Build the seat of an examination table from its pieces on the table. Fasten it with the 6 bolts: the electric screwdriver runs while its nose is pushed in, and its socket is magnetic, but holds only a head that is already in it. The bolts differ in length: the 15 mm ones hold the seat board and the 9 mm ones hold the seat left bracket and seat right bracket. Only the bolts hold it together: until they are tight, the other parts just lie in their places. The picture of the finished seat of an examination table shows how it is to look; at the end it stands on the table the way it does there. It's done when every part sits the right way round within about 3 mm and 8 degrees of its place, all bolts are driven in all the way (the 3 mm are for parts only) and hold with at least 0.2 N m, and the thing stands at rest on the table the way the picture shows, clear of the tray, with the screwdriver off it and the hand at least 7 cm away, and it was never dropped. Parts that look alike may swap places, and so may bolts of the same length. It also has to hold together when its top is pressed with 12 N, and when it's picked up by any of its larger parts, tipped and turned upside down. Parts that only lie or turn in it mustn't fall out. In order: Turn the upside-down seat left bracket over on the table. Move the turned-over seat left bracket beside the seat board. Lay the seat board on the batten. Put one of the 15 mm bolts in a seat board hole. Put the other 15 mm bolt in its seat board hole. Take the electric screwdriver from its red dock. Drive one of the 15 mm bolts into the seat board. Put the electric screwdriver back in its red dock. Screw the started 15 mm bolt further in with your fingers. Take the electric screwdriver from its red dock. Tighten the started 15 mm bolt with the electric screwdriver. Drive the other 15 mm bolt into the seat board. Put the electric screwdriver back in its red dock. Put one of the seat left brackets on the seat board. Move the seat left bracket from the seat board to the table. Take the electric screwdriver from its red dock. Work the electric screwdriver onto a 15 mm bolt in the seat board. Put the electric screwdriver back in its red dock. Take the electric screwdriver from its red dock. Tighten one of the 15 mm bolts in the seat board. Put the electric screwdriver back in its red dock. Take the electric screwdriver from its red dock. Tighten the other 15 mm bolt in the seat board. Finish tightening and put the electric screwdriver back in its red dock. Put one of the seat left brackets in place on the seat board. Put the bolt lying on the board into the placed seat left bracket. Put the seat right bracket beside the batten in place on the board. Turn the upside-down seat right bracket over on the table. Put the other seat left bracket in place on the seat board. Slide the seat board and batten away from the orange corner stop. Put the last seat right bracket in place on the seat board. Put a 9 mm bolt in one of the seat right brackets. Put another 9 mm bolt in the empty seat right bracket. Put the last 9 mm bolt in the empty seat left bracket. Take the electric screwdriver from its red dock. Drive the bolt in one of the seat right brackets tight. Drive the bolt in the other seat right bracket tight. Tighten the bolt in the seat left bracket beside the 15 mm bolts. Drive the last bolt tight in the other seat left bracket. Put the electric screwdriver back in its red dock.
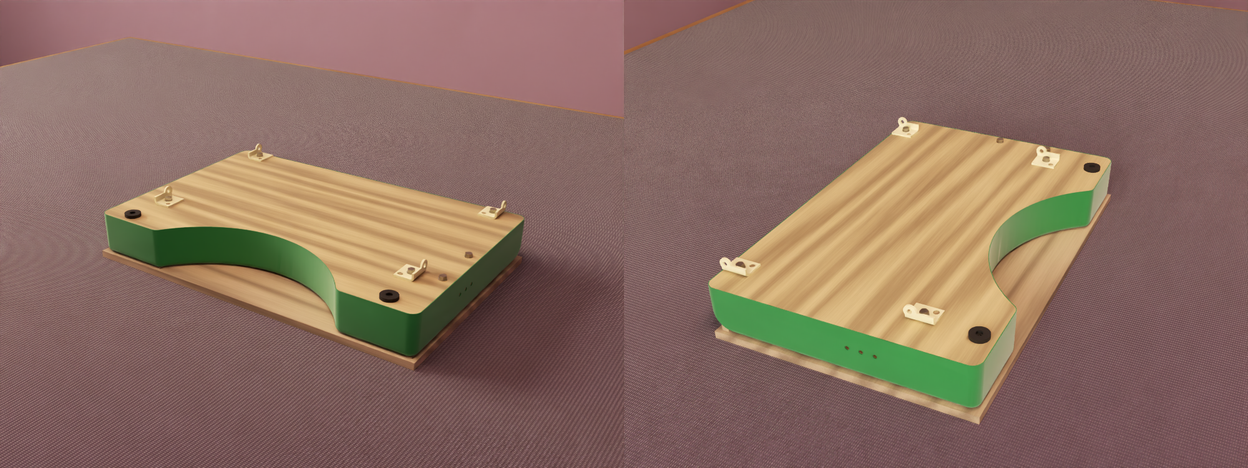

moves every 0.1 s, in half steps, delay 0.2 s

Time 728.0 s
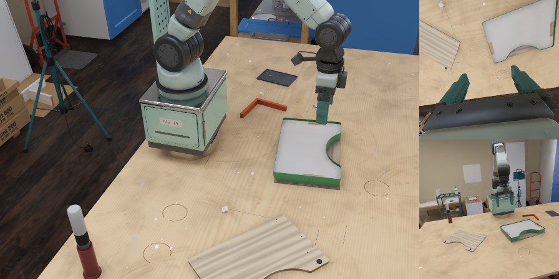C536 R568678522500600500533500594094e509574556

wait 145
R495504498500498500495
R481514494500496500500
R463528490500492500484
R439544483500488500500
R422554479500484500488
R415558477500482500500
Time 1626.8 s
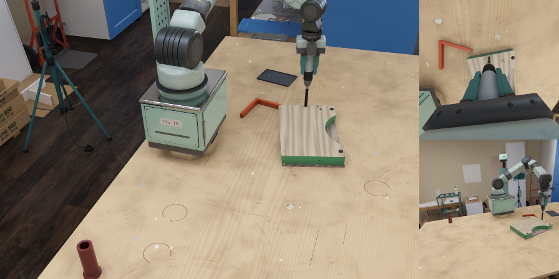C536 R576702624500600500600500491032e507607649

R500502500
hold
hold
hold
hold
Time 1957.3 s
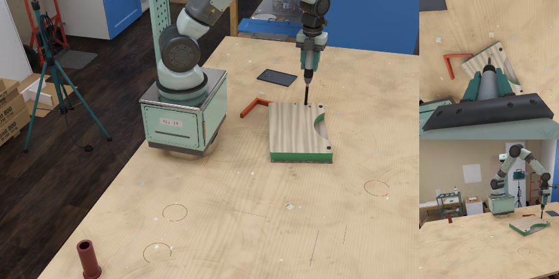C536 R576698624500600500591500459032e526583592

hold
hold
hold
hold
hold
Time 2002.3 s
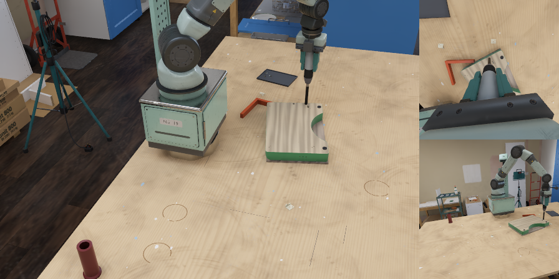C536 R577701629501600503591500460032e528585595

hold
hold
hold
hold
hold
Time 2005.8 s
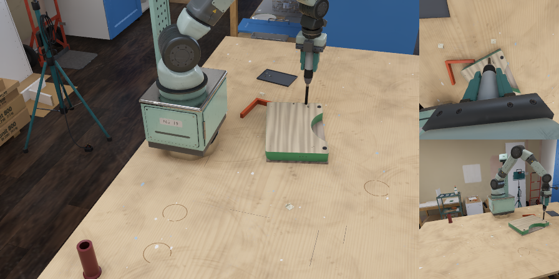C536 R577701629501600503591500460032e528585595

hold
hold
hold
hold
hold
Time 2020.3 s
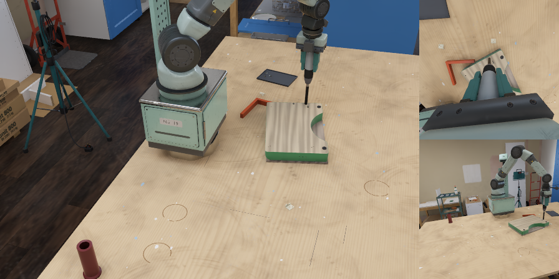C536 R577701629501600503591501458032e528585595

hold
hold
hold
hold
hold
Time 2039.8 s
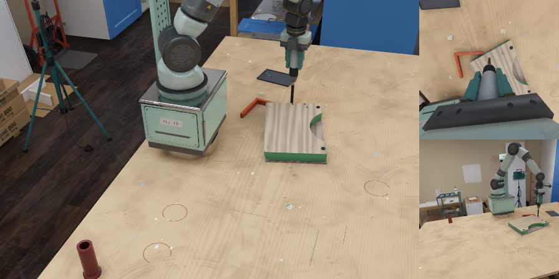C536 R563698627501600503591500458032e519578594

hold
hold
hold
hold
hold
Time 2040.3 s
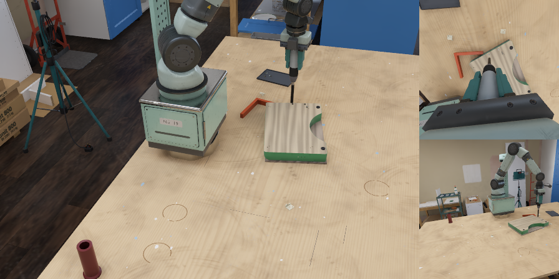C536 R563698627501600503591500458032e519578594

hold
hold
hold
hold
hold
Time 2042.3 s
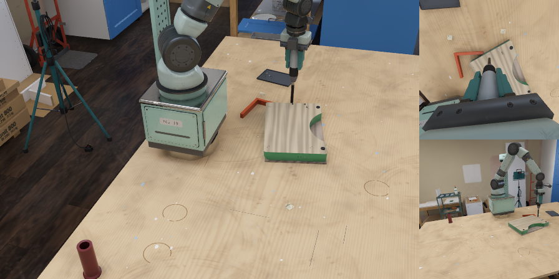C536 R563698627501600503591500458032e519578594

hold
hold
hold
R501500504
R505502507
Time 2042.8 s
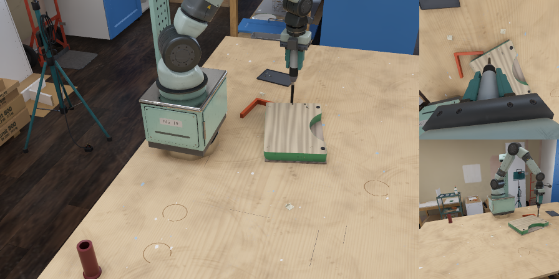C536 R563698627501600503591500458032e519578594

R505504509
R505504509
R504504511e508506499
R503504509
R502504506
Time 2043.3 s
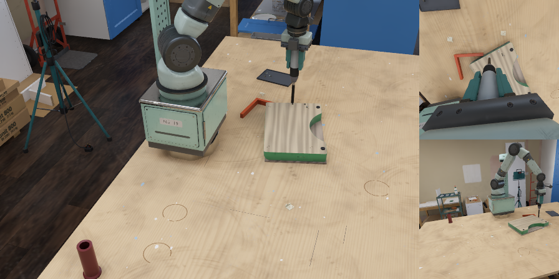C536 R565699629501600503591500458032e521579595

R501504502
R501504502
R500502500
R500502500
hold
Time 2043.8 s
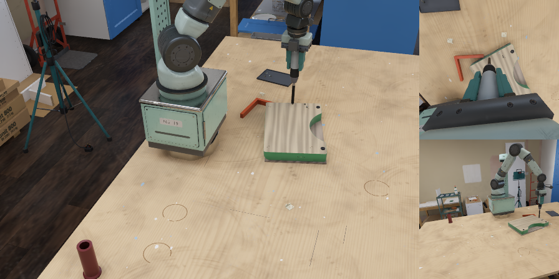C536 R565700630501600503591500458032e522580596

R500502500
R500498500
hold
R500500500
hold
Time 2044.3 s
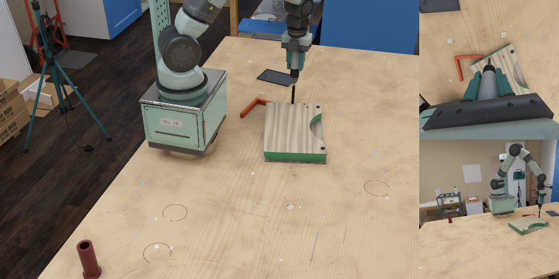C536 R565700630501600503591500458032e522580596

hold
hold
hold
hold
R500502500
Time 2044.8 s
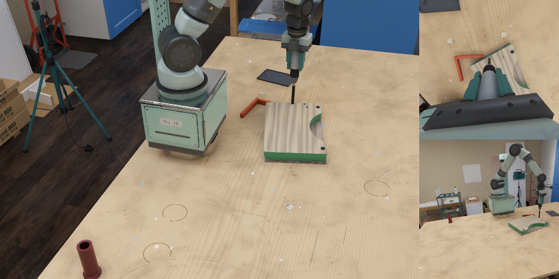C536 R565700630501600503591500458031e522580596

R500500500
R500502500
R500504500
hold
hold
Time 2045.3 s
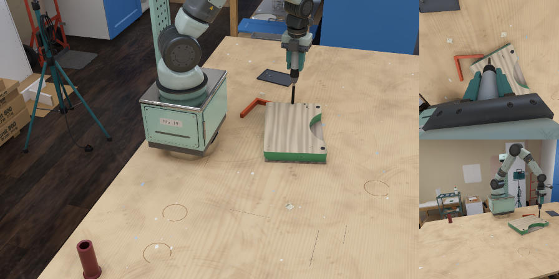C536 R565701630501600503591500458031e522580595

hold
hold
hold
R500504500
R500502500
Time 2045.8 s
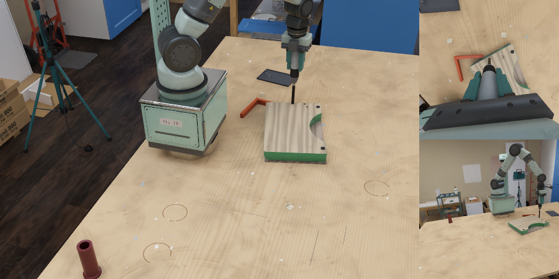C536 R565701630501600502591500458032e522580596

hold
hold
hold
hold
hold
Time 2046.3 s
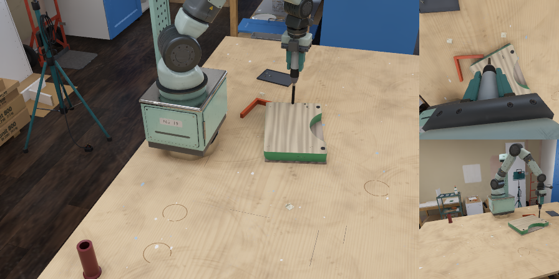C536 R565701630502600503591500458032e522580596

hold
hold
hold
hold
hold
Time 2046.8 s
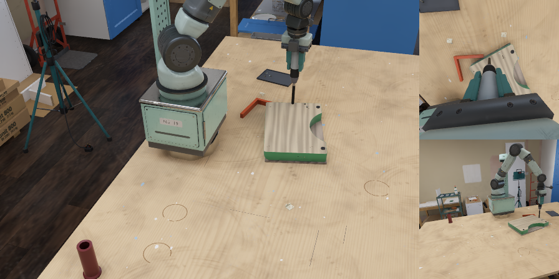C536 R565701630501600503591500458032e522580596

R500502500
hold
hold
hold
hold
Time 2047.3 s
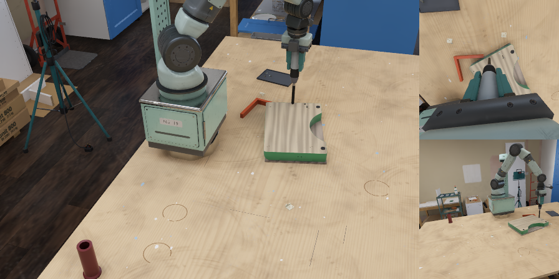C536 R565701630502600503591500458032e522580596

hold
hold
hold
hold
R500502500
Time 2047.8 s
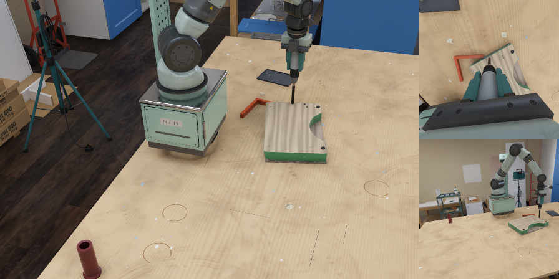C536 R565701630501600503591500458031e522580596

R500502500
hold
R500502500500500500500
hold
R500500500
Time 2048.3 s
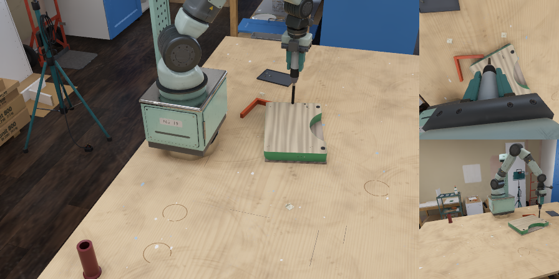C536 R565701630502600503591500458031e522580596

hold
hold
hold
hold
hold
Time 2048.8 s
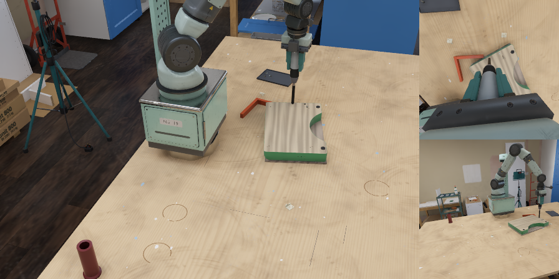C536 R565701630501600503591500458031e522580596

R500502500
R500500500
hold
hold
hold
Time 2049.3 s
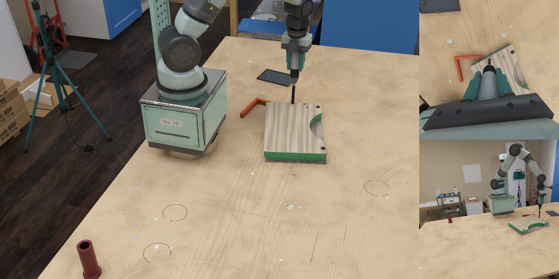C536 R565701630502600504591500458031e522580595

hold
hold
hold
hold
hold
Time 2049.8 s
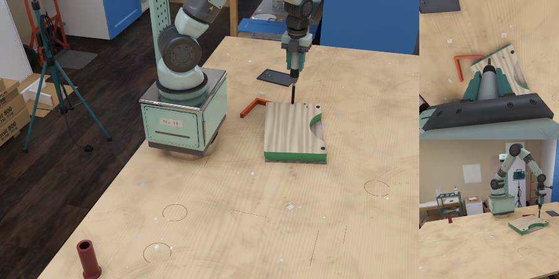C536 R565701630502600503591500458032e522580596

R500500500
hold
hold
R500502500
R500500500
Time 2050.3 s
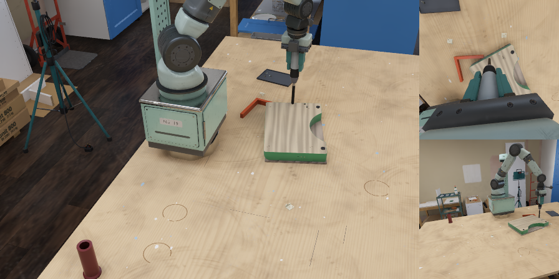C536 R565701630501600503591500458032e522580596

hold
hold
hold
hold
hold
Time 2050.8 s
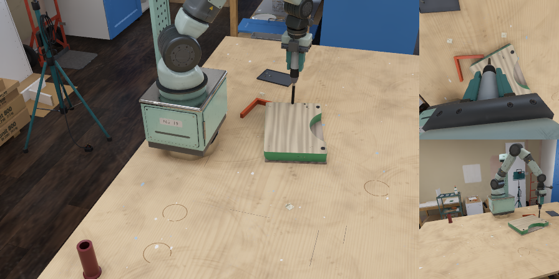C536 R565701630502600503591500458031e522580596

hold
hold
hold
R500502500
R500500500
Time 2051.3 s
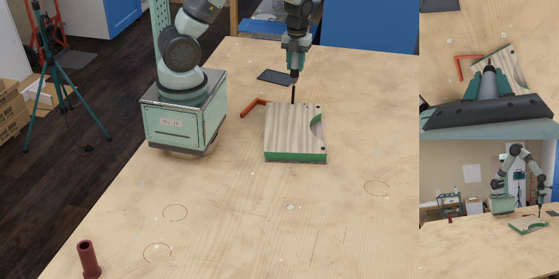C536 R565701630501600503591500458031e522580596

hold
R500502500
R500500500
R500500500
hold
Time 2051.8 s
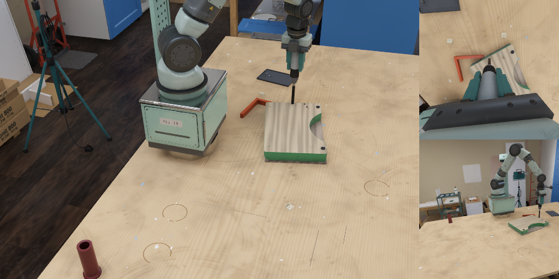C536 R565701630501600504591500458032e522580596

hold
R500502500
R500500500
hold
hold
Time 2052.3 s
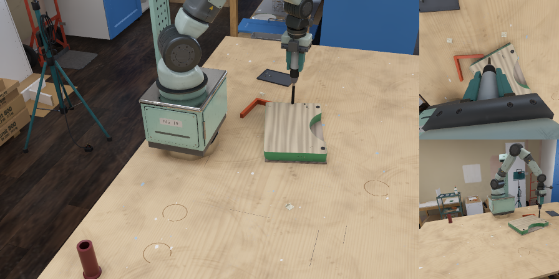C536 R565701630501600503591500458031e522580596

R501502502
R500500500
R500500500
R500502500
R500500500
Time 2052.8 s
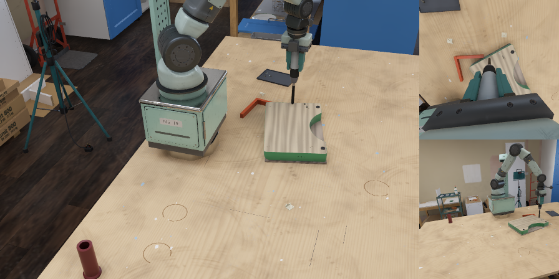C536 R565701630501600503591500458031e522580596

hold
hold
hold
hold
hold
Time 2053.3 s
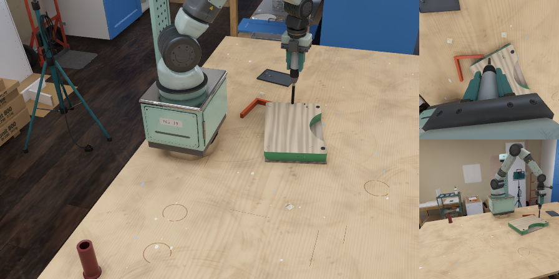C536 R565701630501600503591500458031e522580596

hold
hold
hold
hold
R502506499
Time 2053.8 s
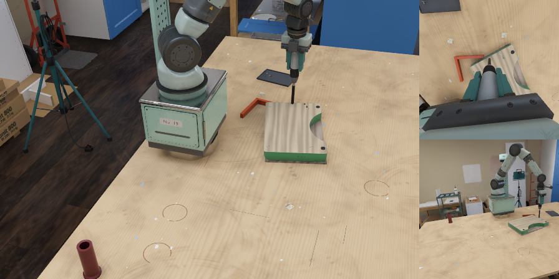C536 R565701630502600503591500458031e522580596

R500506500
hold
R499504498
R499502498
R500502500
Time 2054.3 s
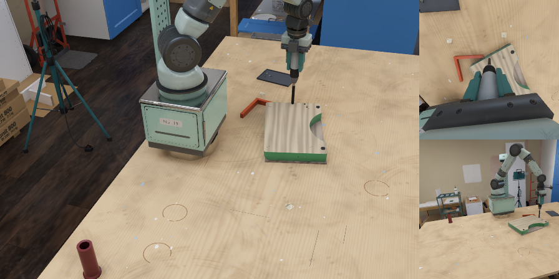C536 R565701630501600503591500458031e522580596

hold
R500502500
R500500500
hold
hold
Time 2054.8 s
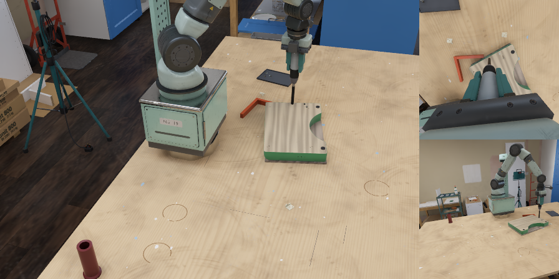C536 R565702630501600504591500458031e522580596

hold
hold
hold
hold
hold
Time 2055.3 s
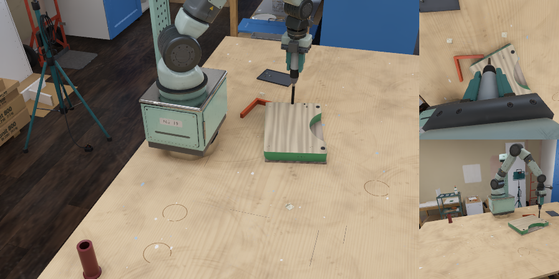C536 R565702630501600503591500458031e522581596

hold
hold
hold
hold
R502498499
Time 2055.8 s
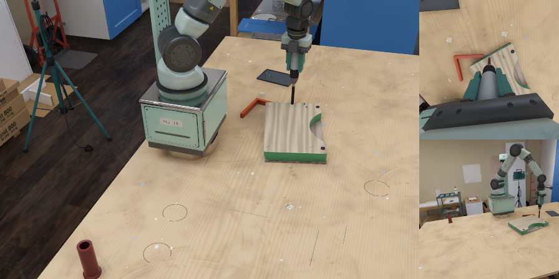C536 R564702630501600503591500458031e522581596

R500500500
hold
hold
hold
R501500502
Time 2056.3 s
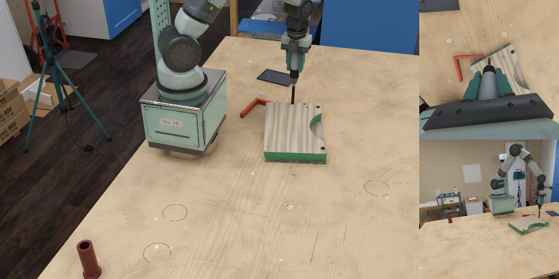C536 R565702630501600502591500458031e522581596

hold
hold
hold
hold
hold
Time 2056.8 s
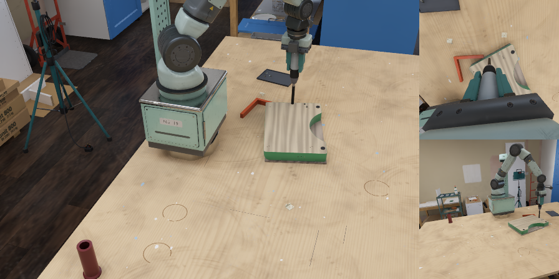C536 R565702630502600504591500458032e522580596

hold
hold
hold
hold
hold
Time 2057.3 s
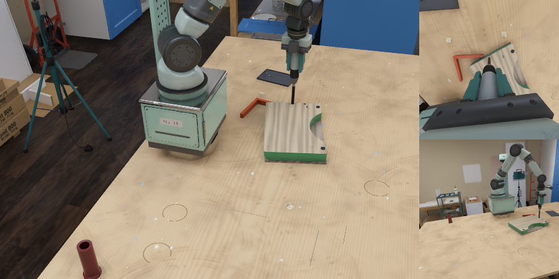C536 R565702630501600502591500458031e522581597

hold
hold
hold
hold
hold
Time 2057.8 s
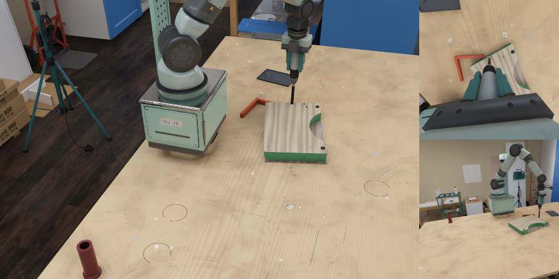C536 R564702630500600503591501458032e522581596

hold
hold
hold
hold
hold
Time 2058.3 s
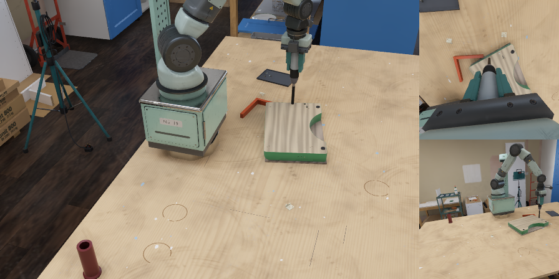C536 R565702630501600503591500458031e522580596

hold
hold
R500502500
R500500500
hold
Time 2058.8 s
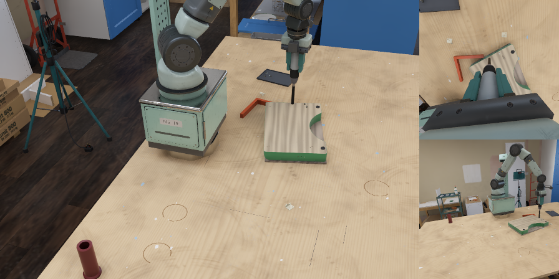C536 R565702630501600503591500458032e522580596

hold
hold
hold
hold
hold
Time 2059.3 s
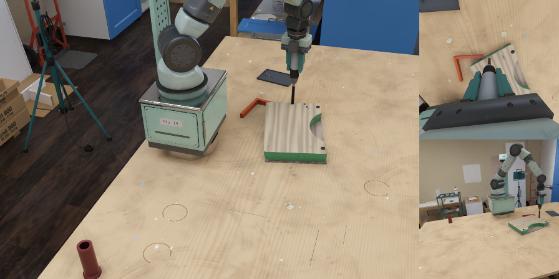C536 R565702630501600504591500458032e522581596

hold
R502498499
hold
hold
hold
